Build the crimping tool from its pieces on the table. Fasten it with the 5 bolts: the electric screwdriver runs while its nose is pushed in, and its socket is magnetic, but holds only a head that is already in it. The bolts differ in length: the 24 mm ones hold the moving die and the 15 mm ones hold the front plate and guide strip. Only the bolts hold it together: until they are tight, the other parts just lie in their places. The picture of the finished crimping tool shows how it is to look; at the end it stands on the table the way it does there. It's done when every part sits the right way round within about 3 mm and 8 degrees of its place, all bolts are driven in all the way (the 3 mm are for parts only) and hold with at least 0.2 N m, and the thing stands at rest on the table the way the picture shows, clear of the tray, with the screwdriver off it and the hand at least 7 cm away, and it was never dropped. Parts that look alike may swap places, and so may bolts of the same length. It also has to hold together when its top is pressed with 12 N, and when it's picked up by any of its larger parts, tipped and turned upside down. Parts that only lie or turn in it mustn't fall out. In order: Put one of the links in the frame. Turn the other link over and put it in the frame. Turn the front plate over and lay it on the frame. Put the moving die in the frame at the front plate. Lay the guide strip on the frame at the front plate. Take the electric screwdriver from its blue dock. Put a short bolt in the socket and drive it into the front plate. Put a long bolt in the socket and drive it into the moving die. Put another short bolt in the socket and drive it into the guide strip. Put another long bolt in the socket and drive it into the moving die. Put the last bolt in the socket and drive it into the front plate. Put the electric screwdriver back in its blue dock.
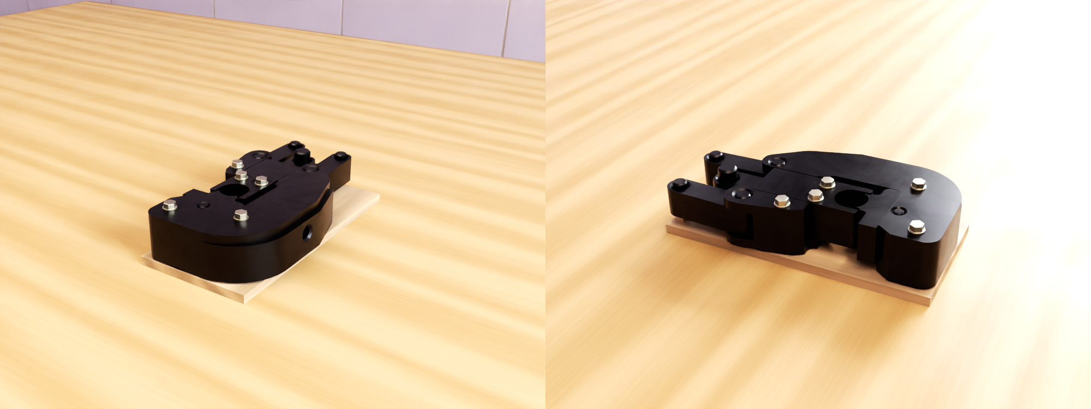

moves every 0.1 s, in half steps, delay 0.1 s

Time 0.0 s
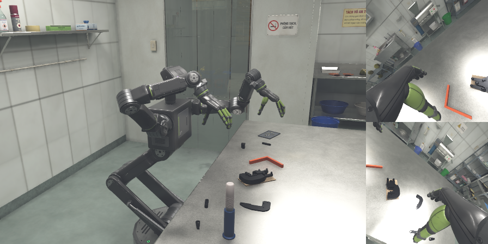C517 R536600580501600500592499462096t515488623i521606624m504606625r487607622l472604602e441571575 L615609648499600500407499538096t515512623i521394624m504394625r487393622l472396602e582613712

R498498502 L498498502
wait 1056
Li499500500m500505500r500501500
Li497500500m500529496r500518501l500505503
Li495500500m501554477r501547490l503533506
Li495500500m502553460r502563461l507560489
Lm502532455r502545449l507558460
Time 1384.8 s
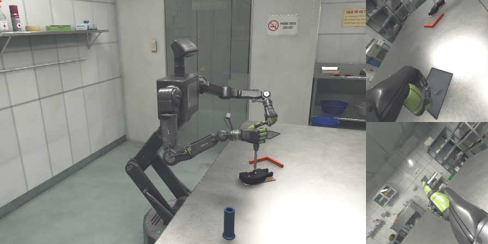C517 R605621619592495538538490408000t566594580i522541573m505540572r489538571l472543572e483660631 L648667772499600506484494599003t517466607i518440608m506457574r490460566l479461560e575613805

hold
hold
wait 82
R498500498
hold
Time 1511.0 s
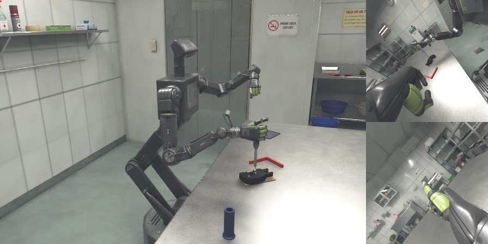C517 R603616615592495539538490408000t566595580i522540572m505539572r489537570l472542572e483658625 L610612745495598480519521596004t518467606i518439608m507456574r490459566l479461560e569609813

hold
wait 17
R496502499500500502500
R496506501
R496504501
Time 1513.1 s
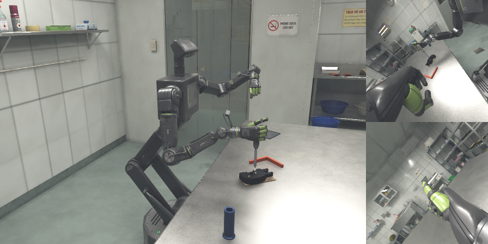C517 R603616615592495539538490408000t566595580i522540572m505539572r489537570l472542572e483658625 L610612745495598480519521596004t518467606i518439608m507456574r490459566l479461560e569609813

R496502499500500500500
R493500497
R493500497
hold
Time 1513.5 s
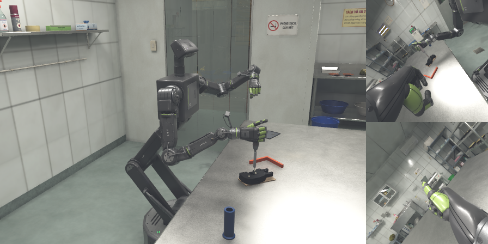C517 R603617615592495539538491408000t566595580i522540572m505539572r489537570l472542572e481658625 L610612745495598480519521596004t518467606i518439608m507456574r490459566l479461560e569609813

R496498499
R494498499
R493498497
R493498497
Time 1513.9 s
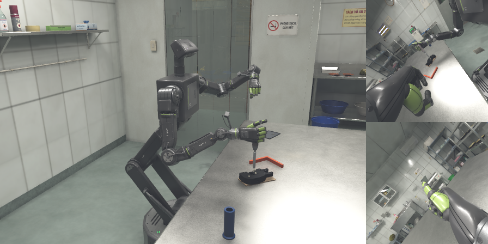C517 R602618615592495539538491408000t566595580i522540572m505539572r489537570l472542572e481658625 L610612745495598480519521596004t518467606i518439608m507456574r490459566l479461560e569609813

R491500498
R492500500
R494500499
R498500498
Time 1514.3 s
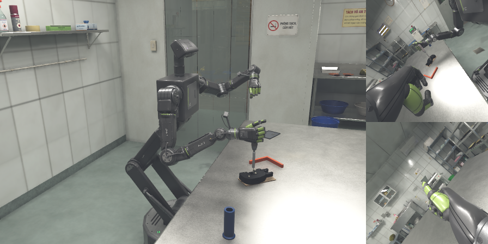C517 R601618615592495539538490408000t566595580i522540572m505539572r489537570l472542572e480658625 L610612745495598480519521596004t518467606i518439608m507456574r490459566l479461560e569609813

R502502500
R506502501
R506502499
hold
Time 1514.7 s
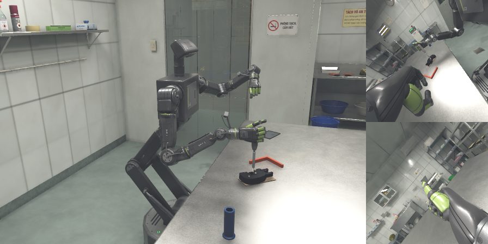C517 R602618615592495539538490408000t566595580i522540572m505539572r489537570l472542572e481658625 L610612745495598480519521596004t518467606i518439608m507456574r490459566l479461560e569609813

hold
hold
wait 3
R498496498
R498492498
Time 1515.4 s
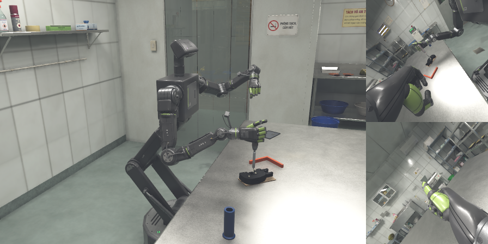C517 R602618615592496539538491408000t566595580i522540572m505539572r489537570l472542572e481658625 L610612745495598480519521596004t518467606i518439608m507456574r490459566l479461560e569609813

R500488498
R502486500
R502490500
R502492500
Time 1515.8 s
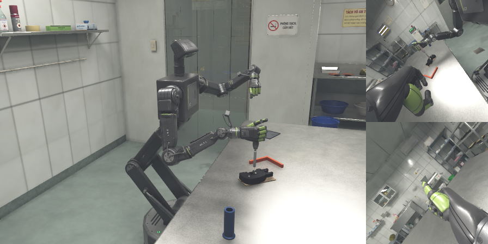C517 R603616615592495539538491408000t566595580i522540572m505539572r489537570l472542572e482658625 L610612745495598480519521596004t518467606i518439608m507456574r490459566l479461560e569609813

hold
R498496500500500500500
hold
hold
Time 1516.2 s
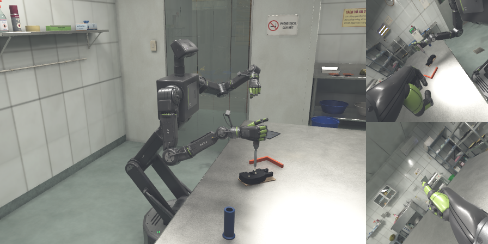C517 R603616615592495539538491408000t566595580i522540572m505539572r489537570l472542572e483658625 L610612745495598480519521596004t518467606i518439608m507456574r490459566l479461560e569609813

hold
hold
hold
hold
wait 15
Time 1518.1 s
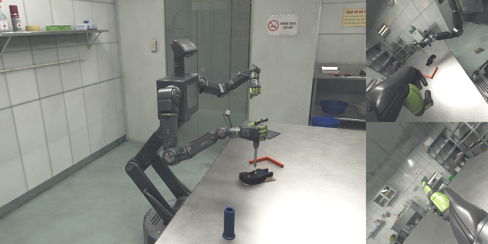C517 R603616615592495539538491408000t566595580i522540572m505539572r489537570l472542572e483658625 L610612745495598480519521596004t518467606i518439608m507456574r490459566l479461560e569609813

hold
hold
hold
hold
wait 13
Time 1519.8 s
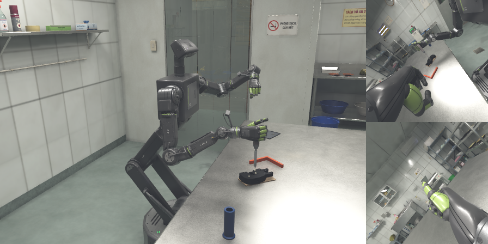C517 R603616615592495539538491408000t566595580i522540572m505539572r489537570l472542572e483658625 L610612745495598480519521596004t518467606i518439608m507456574r490459566l479461560e569609813

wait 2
R498498498
R498500498
R496502499
R494504499
R494502499
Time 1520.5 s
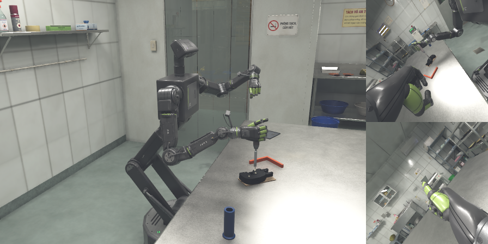C517 R603616615592495539538491408000t566595580i522540572m505539572r489537570l472542572e482658625 L610612745495598480519521596004t518467606i518439608m507456574r490459566l479461560e569609813

R494500499
hold
R493500497
R493500497
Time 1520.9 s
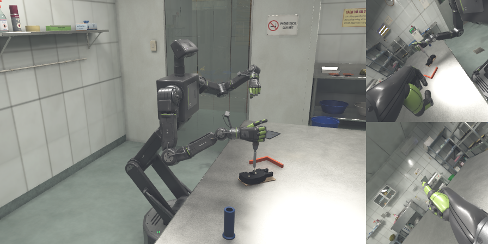C517 R602617615592495539538491408000t566595580i522540572m505539572r489537570l472542572e482658625 L610612745495598480519521596004t518467606i518439608m507456574r490459566l479461560e569609813

R493500497
R494500499
R494500499
R494500499
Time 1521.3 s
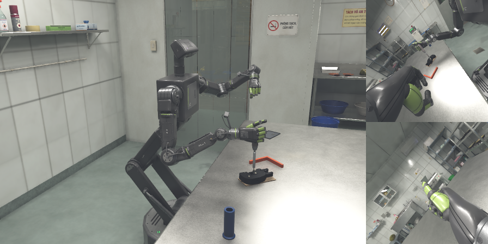C517 R601617615592494539538491408000t566595580i522540572m505539572r489537570l472542572e480658625 L610612745495598480519521596004t518467606i518439608m507456574r490459566l479461560e569609813

R493500497
hold
R498500498
R502500500
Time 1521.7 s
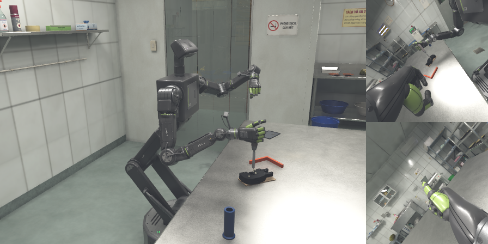C517 R601617614592495539538491408000t566595580i522540572m505539572r489537570l472542572e480658625 L610612745495598480519521596004t518467606i518439608m507456574r490459566l479461560e569609813

R504500501
R504500501
R502500500
hold
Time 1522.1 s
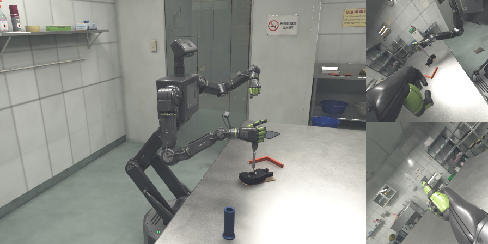C517 R602618615592495539538490408000t566595580i522540572m505539572r489537570l472542572e481658625 L610612745495598480519521596004t518467606i518439608m507456574r490459566l479461560e569609813

hold
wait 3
R498496498
R498492498
R500488498
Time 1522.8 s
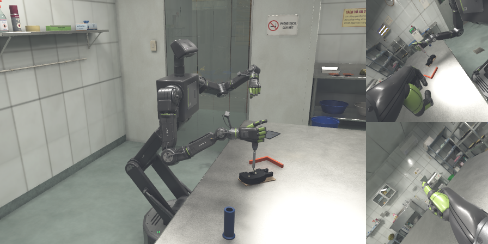C517 R602618615592496539538491408000t566595580i522540572m505539572r489537570l472542572e481658625 L610612745495598480519521596004t518467606i518439608m507456574r490459566l479461560e569609813

R500486500
R500488500
R500490500
R500494500
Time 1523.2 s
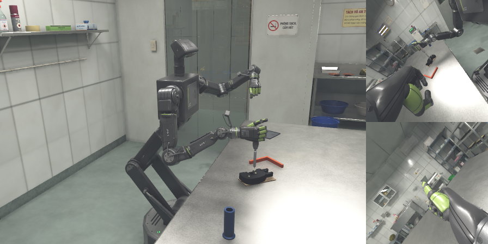C517 R603616615592495539538491408000t565595580i522540572m505539572r489537570l472542572e483658625 L610612745495598480519521596004t518467606i518439608m507456574r490459566l479461560e569609813

hold
hold
hold
hold
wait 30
